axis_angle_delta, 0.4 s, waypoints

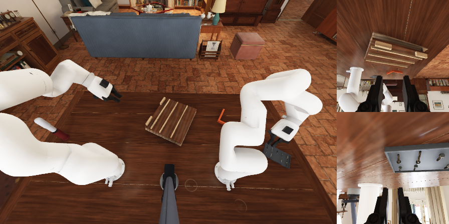R 225 -636 72, -55 50 -67, -66 -75 0, 13. L 414 328 250, 0 -64 -77, 100 0 0, 30. Camera -87 2 799, 59 2 -81, 3 -100 0

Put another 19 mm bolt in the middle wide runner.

right position: -1.4 -1.1 -1.5; rotation: 0.40 0.47 -0.78 3.3; gripper: 1.3
left position: 0.0 0.0 0.0; rotation: 0.85 0.10 -0.52 0.3
